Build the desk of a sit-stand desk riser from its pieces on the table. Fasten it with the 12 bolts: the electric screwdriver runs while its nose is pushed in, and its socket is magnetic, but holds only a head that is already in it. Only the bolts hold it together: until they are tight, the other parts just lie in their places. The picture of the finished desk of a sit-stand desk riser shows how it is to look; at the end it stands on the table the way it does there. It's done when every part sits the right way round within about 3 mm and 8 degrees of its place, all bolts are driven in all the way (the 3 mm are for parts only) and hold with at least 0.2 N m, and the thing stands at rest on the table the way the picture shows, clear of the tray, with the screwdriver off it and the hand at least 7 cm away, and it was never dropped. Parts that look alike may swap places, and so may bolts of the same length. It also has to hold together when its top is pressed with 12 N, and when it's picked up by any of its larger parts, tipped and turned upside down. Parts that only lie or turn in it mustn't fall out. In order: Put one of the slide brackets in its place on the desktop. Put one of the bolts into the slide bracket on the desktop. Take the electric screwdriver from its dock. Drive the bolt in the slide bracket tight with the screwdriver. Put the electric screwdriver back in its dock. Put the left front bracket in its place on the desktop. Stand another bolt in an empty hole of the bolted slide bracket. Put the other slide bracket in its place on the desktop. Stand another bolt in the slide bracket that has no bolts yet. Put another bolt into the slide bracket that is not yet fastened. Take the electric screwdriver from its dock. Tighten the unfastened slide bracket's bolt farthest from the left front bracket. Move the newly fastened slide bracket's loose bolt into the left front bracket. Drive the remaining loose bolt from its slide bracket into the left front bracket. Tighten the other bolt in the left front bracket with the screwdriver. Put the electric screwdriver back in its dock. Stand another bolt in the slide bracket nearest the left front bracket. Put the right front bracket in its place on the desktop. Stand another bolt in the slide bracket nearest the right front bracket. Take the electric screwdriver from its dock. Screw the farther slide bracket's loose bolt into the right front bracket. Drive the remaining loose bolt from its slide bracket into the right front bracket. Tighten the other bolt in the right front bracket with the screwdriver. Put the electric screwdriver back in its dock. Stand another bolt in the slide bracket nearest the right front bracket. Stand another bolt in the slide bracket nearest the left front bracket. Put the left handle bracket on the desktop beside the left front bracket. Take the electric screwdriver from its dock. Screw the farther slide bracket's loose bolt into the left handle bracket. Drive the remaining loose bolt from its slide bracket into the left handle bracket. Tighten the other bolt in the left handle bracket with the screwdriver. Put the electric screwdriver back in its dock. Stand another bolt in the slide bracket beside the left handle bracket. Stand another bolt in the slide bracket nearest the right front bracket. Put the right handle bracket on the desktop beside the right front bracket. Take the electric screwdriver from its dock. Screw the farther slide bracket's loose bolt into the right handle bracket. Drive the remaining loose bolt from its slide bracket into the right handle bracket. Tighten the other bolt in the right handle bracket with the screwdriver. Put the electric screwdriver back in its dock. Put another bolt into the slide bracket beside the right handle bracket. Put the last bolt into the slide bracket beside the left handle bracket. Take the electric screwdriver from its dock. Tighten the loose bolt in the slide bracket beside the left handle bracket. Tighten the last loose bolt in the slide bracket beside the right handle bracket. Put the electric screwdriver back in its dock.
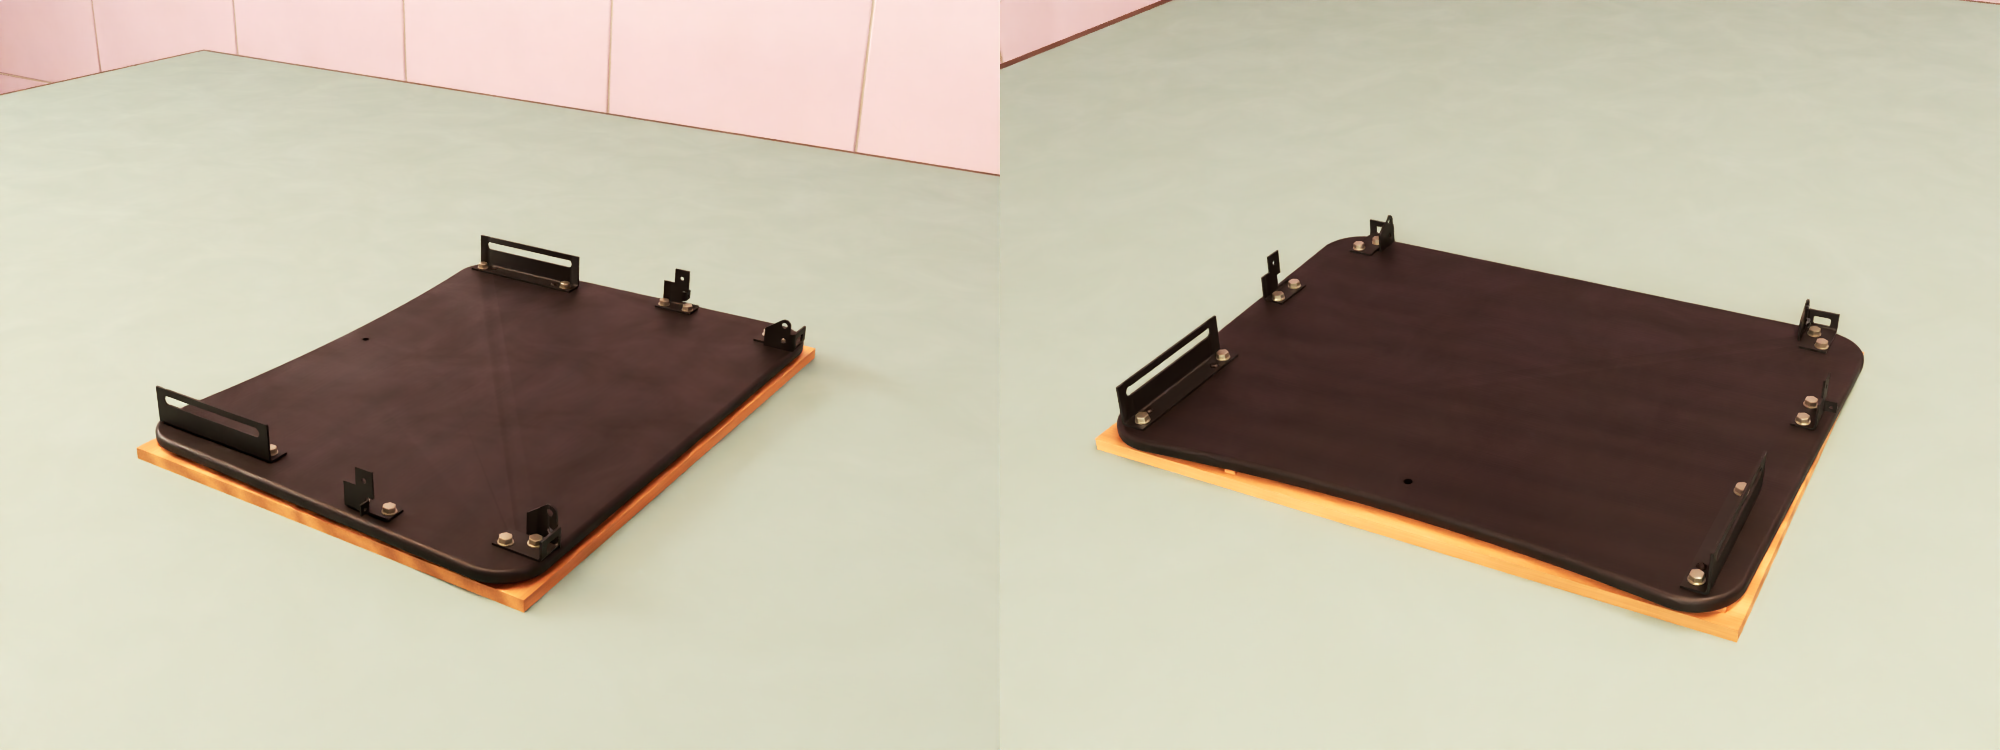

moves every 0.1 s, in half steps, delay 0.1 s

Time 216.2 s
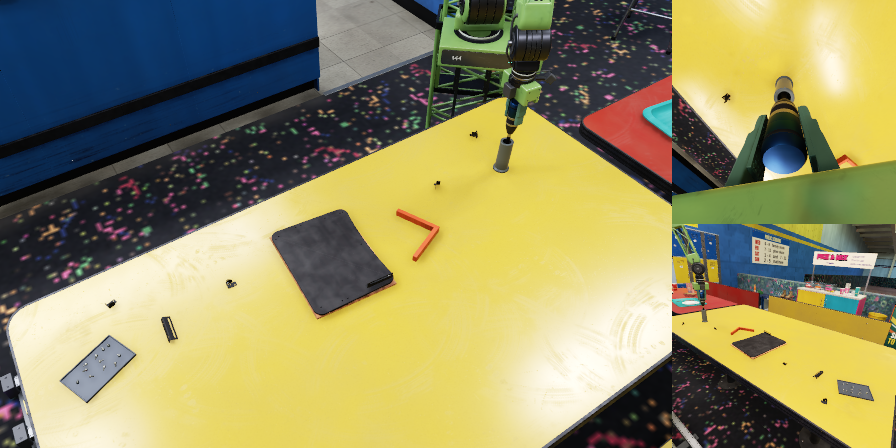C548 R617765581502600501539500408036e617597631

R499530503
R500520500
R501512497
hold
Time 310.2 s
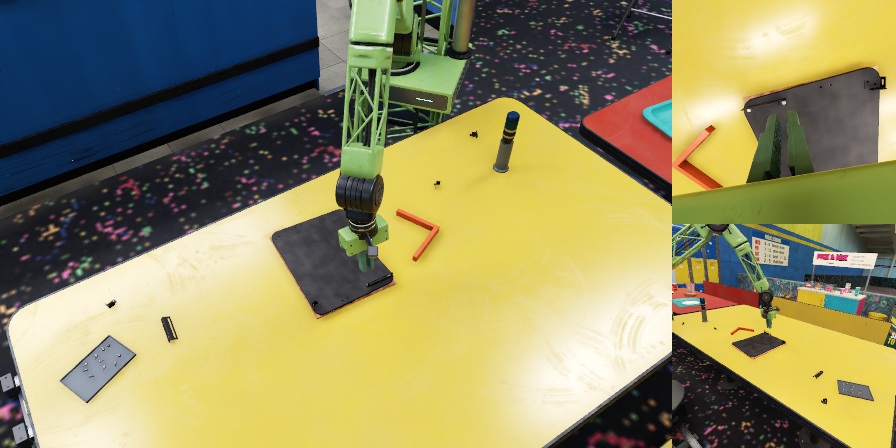C548 R510788469507599486412500452010e517634544

R503474501
hold
R500498500
hold
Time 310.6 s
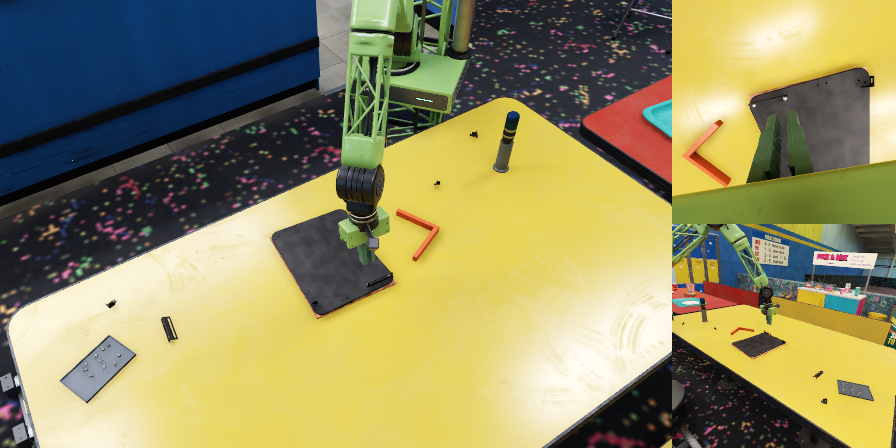C548 R510783469507599486412500452010e518630548

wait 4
R501500497 B500501499
B495505489
B485511472
B476518455
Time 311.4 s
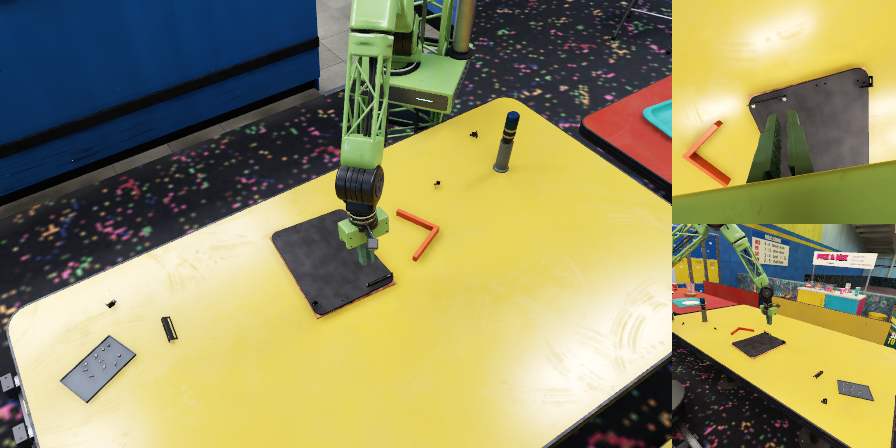C548 R508784470507599486412500453010e517630548

R501498502500500500500 B471521446
B470520447
B474515456
B483509472
